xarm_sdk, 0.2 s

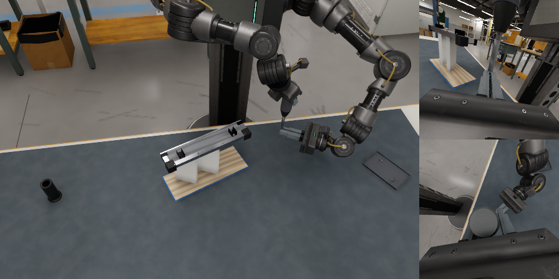R 437 208 296, -37 38 -85, 71 71 1, 37. L 440 218 133, -26 -97 -1, -97 26 0, 3. Base. Camera 1267 30 1099, -62 -6 -78, -10 99 1
right.set_servo_cartesian([436.6, 207.7, 296.2, 179.5, -32.1, 135.1])
right.set_gripper_position(288)
left.set_servo_cartesian([439.5, 217.7, 132.7, -173.4, -89.6, -111.6])
left.set_gripper_position(22)
base.move(0.0, 0.0, 0.0)

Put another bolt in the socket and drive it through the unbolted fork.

right.set_servo_cartesian([436.3, 207.6, 294.8, 179.5, -31.9, 135.1])
right.set_gripper_position(210)
left.set_servo_cartesian([439.2, 217.5, 134.4, -79.0, -89.9, -206.0])
left.set_gripper_position(41)
